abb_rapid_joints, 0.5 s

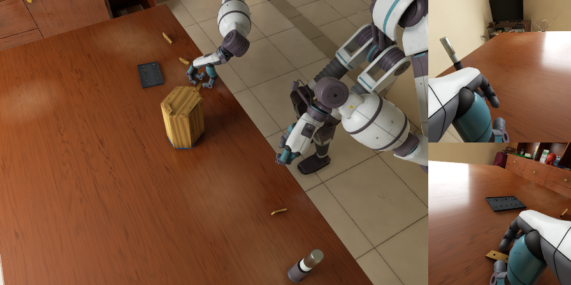R joints 71 44 -67 120 12 -94 119, 676 -147 0, 26 22 -94, 67 -74 2, 11, tips 24 36 133, 26 80 136, 9 55 92. L joints 32 54 -7 138 23 -97 92, 581 356 130, 25 -22 -94, -62 -78 1, 11, tips 24 -36 133, 26 -81 135, 8 -54 93. Torso joints 414. Base. Camera 994 772 1008, -21 -51 -83, -92 38 1
T_ROB_R: MoveAbsJ [70.5,44.0,-67.4,120.0,12.0,-94.0,118.6], vmax, fine, tool0;
T_ROB_R: g_MoveTo 11.5;
T_ROB_R: Set_thumb [24.0,35.5,133.0];
T_ROB_R: Set_index [26.1,80.2,135.6];
T_ROB_R: Set_middle [8.9,54.6,92.4];
T_ROB_L: MoveAbsJ [31.5,53.6,-6.8,138.2,23.0,-97.4,92.3], vmax, fine, tool0;
T_ROB_L: g_MoveTo 11.3;
T_ROB_L: Set_thumb [23.9,-35.9,133.2];
T_ROB_L: Set_index [26.0,-81.0,135.1];
T_ROB_L: Set_middle [8.5,-54.2,92.8];
Set_torso [413.7];
Set_base [0.0,0.0,0.0];

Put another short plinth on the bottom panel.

T_ROB_R: MoveAbsJ [70.7,44.0,-67.3,120.1,12.1,-94.2,118.5], vmax, fine, tool0;
T_ROB_R: g_MoveTo 11.6;
T_ROB_R: Set_thumb [24.0,35.5,134.0];
T_ROB_R: Set_middle [8.9,54.6,92.5];
T_ROB_L: MoveAbsJ [29.0,49.4,-8.0,134.5,10.8,-106.1,105.1], vmax, fine, tool0;
T_ROB_L: g_MoveTo 11.1;
T_ROB_L: Set_thumb [23.9,-35.6,133.2];
T_ROB_L: Set_middle [8.5,-54.2,92.9];
Set_torso [411.1];
